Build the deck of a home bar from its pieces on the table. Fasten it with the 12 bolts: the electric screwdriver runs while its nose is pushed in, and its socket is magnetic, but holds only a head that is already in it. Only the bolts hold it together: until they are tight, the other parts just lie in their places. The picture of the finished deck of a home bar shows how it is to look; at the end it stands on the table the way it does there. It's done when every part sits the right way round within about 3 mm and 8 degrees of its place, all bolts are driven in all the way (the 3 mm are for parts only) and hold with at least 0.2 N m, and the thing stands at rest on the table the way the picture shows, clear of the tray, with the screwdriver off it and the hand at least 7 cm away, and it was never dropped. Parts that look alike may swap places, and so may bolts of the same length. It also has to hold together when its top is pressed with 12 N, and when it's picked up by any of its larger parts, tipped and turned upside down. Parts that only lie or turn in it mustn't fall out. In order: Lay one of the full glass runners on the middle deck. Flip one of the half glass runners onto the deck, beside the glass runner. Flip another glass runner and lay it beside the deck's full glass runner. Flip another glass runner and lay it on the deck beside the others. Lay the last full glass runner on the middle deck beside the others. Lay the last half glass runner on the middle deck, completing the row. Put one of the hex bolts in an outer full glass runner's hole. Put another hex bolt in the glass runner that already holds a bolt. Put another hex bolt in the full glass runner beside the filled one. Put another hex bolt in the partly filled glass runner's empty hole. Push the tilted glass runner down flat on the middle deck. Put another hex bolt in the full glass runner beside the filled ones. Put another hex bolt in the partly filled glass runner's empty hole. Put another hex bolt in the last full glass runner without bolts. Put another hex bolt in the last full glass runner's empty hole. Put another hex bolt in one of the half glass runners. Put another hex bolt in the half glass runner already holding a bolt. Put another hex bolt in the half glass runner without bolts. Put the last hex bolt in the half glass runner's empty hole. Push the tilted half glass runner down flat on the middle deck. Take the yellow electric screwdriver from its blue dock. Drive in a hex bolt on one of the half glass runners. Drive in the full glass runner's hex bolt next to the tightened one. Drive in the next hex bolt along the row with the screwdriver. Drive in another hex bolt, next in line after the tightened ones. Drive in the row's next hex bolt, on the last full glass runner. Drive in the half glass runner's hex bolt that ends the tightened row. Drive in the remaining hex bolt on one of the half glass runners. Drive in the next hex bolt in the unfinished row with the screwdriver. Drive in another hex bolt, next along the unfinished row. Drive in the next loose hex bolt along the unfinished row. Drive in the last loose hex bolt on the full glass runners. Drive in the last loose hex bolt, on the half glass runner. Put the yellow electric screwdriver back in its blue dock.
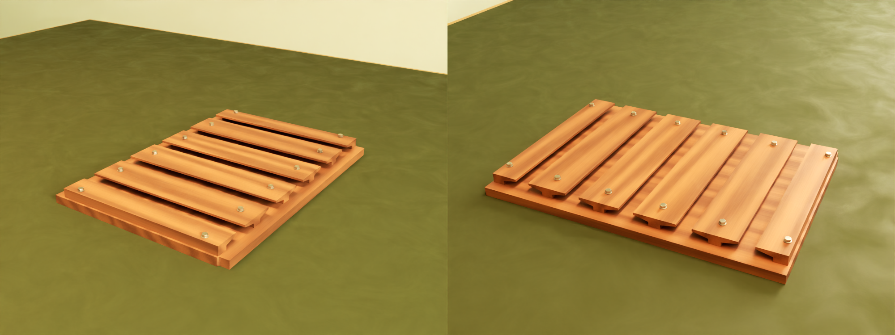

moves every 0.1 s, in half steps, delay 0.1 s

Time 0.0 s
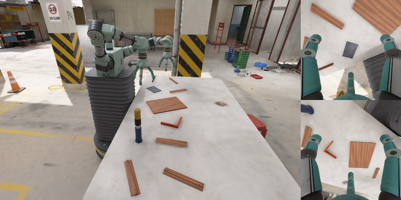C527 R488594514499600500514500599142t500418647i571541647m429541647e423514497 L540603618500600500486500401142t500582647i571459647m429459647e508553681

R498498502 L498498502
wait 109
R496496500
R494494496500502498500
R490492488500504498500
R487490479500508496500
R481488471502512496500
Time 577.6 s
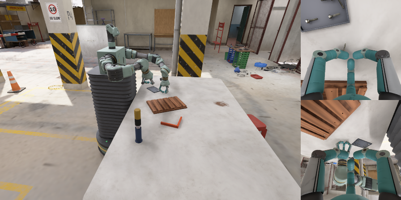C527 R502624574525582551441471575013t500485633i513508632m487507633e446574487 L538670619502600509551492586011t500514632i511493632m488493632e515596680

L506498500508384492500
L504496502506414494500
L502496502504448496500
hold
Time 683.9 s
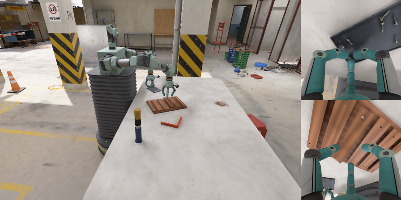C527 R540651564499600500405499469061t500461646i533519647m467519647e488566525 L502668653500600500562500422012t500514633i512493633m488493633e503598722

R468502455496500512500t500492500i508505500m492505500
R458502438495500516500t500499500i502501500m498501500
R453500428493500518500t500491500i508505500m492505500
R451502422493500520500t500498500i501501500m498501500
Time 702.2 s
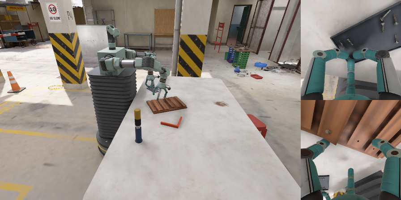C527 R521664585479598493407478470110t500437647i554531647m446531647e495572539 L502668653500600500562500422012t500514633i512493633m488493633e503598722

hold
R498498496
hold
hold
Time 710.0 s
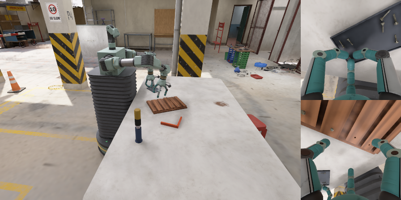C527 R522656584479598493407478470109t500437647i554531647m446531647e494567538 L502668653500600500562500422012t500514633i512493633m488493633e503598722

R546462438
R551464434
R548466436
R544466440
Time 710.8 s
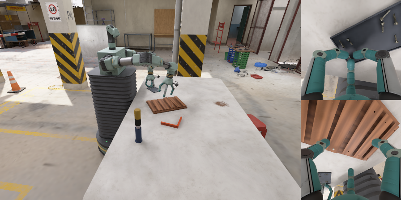C527 R535647567479598494407478470109t500437647i554531647m446531647e492563534 L502668653500600500562500422012t500514633i512493633m488493633e503598722

hold
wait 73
R496500498
R494510496
R492522492
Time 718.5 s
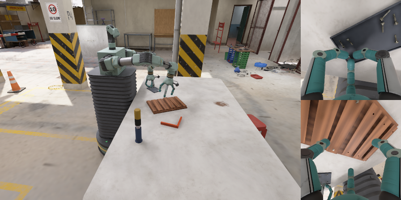C527 R535647567479598494407478470109t500437647i554531647m446531647e492563535 L502668653500600500562500422012t500514633i512493633m488493633e503598722

R489538486
R489546484
R489546484
R490542488
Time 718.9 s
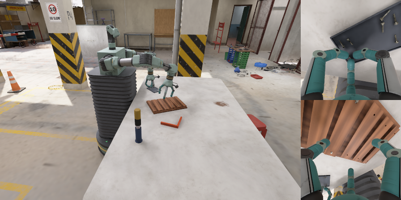C527 R534652565479598493407478470109t500437647i554531647m446531647e492566533 L502668653500600500562500422012t500514633i512493633m488493633e503598722

R492534492
R496528496
R498522498
R498516500
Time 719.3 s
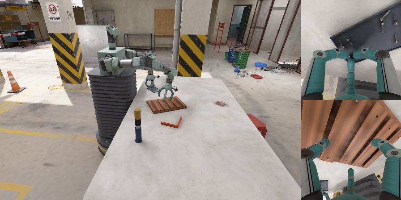C527 R533658564479598494407478470109t500437647i554531647m446531647e492570532 L502668653500600500562500422012t500514633i512493633m488493633e503598722

hold
hold
hold
hold
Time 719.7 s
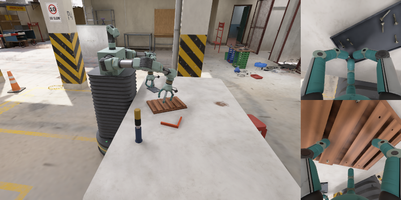C527 R533660564479598493407478470109t500437647i554531647m446531647e492571532 L502668653500600500562500422012t500514633i512493633m488493633e503598722

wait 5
R498500498
R498502498
R498504498
R498504498
R498504500
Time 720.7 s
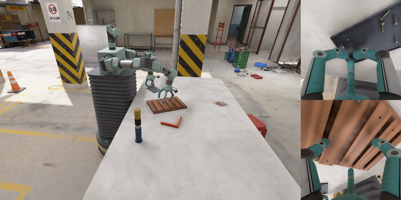C527 R533661564479598494407478470109t500437647i554531647m446531647e492572532 L502668653500600500562500422012t500514633i512493633m488493633e503598722

R498506500
R498506500
R498506500
R498504500
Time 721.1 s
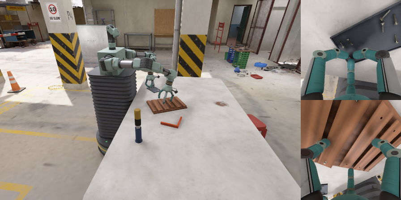C527 R534662564479598494407478470109t500437647i554531647m446531647e492572532 L502668653500600500562500422012t500514633i512493633m488493633e503598722

hold
hold
hold
hold
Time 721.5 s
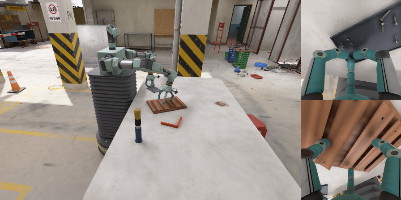C527 R534662564479598494407478470109t500437647i554531647m446531647e493573532 L502668653500600500562500422012t500514633i512493633m488493633e503598722

hold
hold
hold
hold
R498498500
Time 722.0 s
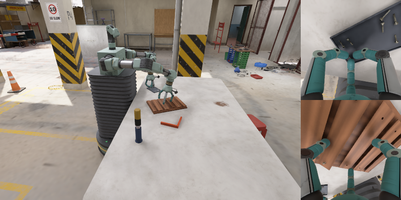C527 R534662564479598494407478470109t500437647i554531647m446531647e493573532 L502668653500600500562500422012t500514633i512493633m488493633e503598722

R498500500
hold
hold
hold
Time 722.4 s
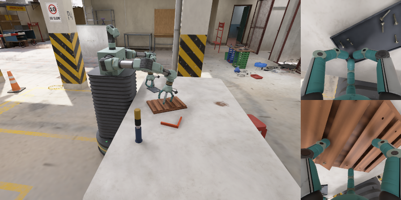C527 R534663564479598494407478470109t500437647i554531647m446531647e493573533 L502668653500600500562500422012t500514633i512493633m488493633e503598722

hold
hold
hold
hold
hold
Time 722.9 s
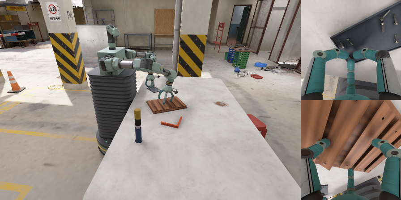C527 R534663564479598494407478470109t500437647i554531647m446531647e493573533 L502668653500600500562500422012t500514633i512493633m488493633e503598722

hold
R498500498t500499500
Rt500499499
hold
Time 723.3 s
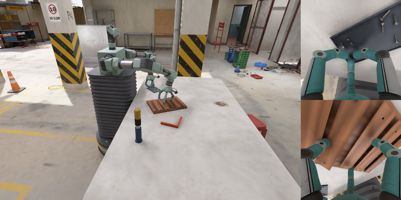C527 R534663564479598494407478470110t500437647i554531647m446531647e493573533 L502668653500600500562500422012t500514633i512493633m488493633e503598722

hold
hold
R496498500t500501500
hold
hold
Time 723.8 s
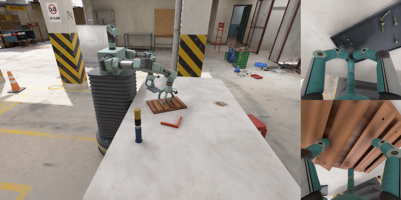C527 R534663563479598494407478470110t500437646i554531647m446531647e493574532 L502668653500600500562500422012t500514633i512493633m488493633e503598722

Rt500501501
hold
hold
R496500498
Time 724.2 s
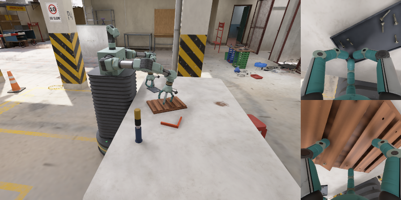C527 R534663564480598494407479470110t500437647i554531647m446531647e493573532 L502668653500600500562500422012t500514633i512493633m488493633e503598722

hold
hold
hold
R498500500
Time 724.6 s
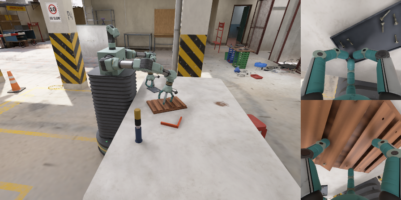C527 R534663563480598494407479470110t500437647i554531647m446531647e493573532 L502668653500600500562500422012t500514633i512493633m488493633e503598722

hold
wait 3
R498500498
R498500496
hold
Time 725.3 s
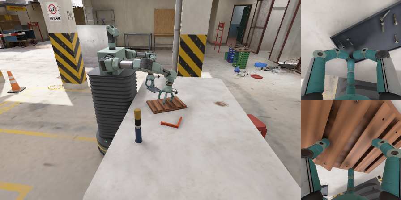C527 R534663563480598494407479470109t500437647i554531647m446531647e493574532 L502668653500600500562500422012t500514633i512493633m488493633e503598722

R498500494
hold
R498500494
R498500494
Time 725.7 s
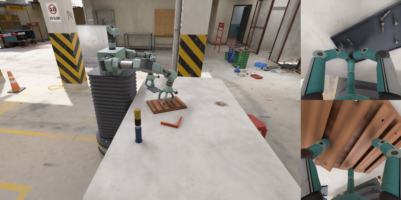C527 R534663563480598494407479470109t500437647i554531647m446531647e493574532 L502668653500600500562500422012t500514633i512493633m488493633e503598722

hold
hold
hold
hold
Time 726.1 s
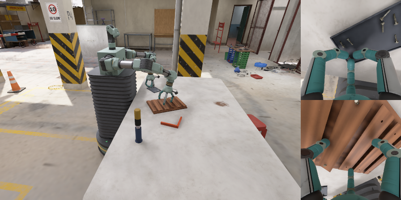C527 R534663562480598494407479470109t500437647i554531647m446531647e492574532 L502668653500600500562500422012t500514633i512493633m488493633e503598722

R498498498498500502500
hold
hold
hold
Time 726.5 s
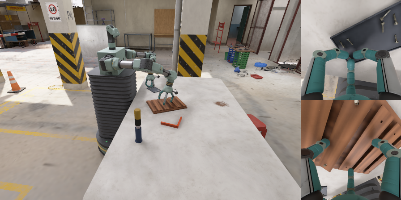C527 R534663562479598493407478470109t500437647i554531647m446531647e493574532 L502668653500600500562500422012t500514633i512493633m488493633e503598722

hold
hold
hold
hold
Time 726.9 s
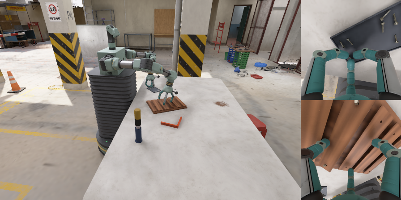C527 R534663562479598493407478470109t500437647i554531647m446531647e493574532 L502668653500600500562500422012t500514633i512493633m488493633e503598722

hold
hold
hold
hold
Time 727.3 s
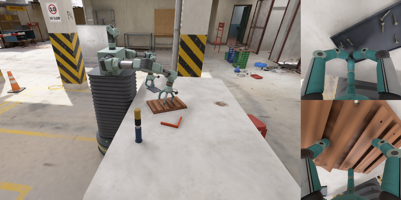C527 R534663562479598493407478470109t500437647i554531647m446531647e493574532 L502668653500600500562500422012t500514633i512493633m488493633e503598722

hold
hold
Rt500500499
hold
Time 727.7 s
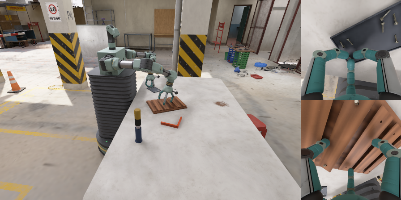C527 R534663562479598493407478470109t500437647i554531647m446531647e493574532 L502668653500600500562500422012t500514633i512493633m488493633e503598722

hold
hold
Rt500500501
hold
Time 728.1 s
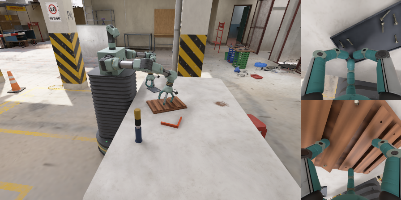C527 R534663562479598493407478470109t500437646i554531647m446531647e493574532 L502668653500600500562500422012t500514633i512493633m488493633e503598722

hold
hold
hold
hold
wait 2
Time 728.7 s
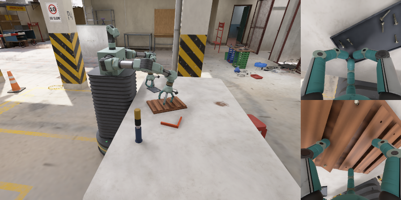C527 R534663562479598493407478470109t500437647i554531647m446531647e493574532 L502668653500600500562500422012t500514633i512493633m488493633e503598722

hold
hold
hold
Rt500499500
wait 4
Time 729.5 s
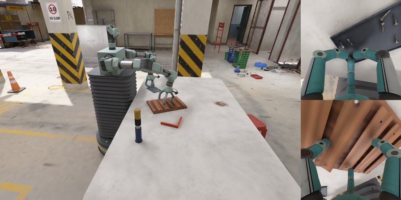C527 R534663562479598493407478470109t500437647i554531647m446531647e493574532 L502668653500600500562500422012t500514633i512493633m488493633e503598722

hold
hold
hold
hold
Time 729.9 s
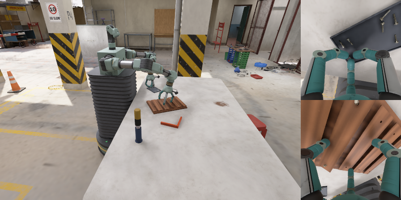C527 R534663562479598493407478470109t500437647i554531647m446531647e493574532 L502668653500600500562500422012t500514633i512493633m488493633e503598722

hold
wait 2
R498500498
hold
hold
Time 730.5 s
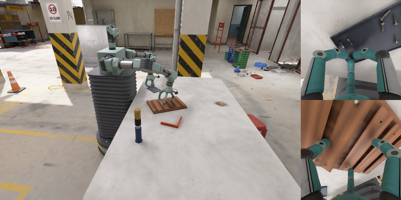C527 R534663562479598493407478470109t500437647i554531647m446531647e493574532 L502668653500600500562500422012t500514633i512493633m488493633e503598722

R498500496t500498500
hold
hold
R498500496
hold
R498500496
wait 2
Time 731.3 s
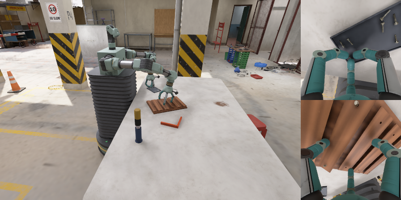C527 R534663562479598493407478470110t500437647i554531647m446531647e493574532 L502668653500600500562500422012t500514633i512493633m488493633e503598722

hold
hold
hold
hold
Rt500499500
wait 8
Rt500500499
hold
R498500498
hold
Rt500500501
hold
